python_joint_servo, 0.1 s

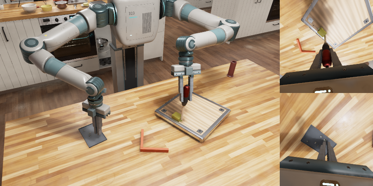R joints 75 65 -97 108 -108 73 -81, 539 -426 35, 5 -7 -100, 78 62 0, 7. L joints 84 19 -86 100 -115 84 -113, 661 -8 189, 34 -10 -93, 26 97 -1, 32. Torso joints 706. Camera 1320 -555 820, -74 34 -58, 42 91 0
right.servo_j([1.313, 1.127, -1.697, 1.880, -1.887, 1.275, -1.418])
right.gripper.move(0.007)
left.servo_j([1.463, 0.329, -1.500, 1.753, -2.001, 1.470, -1.971])
left.gripper.move(0.032)
torso.move(0.706)

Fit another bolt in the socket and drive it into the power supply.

right.servo_j([1.304, 1.124, -1.700, 1.876, -1.897, 1.267, -1.414])
right.gripper.move(0.009)
left.servo_j([1.464, 0.330, -1.498, 1.755, -1.999, 1.471, -1.970])
left.gripper.move(0.022)
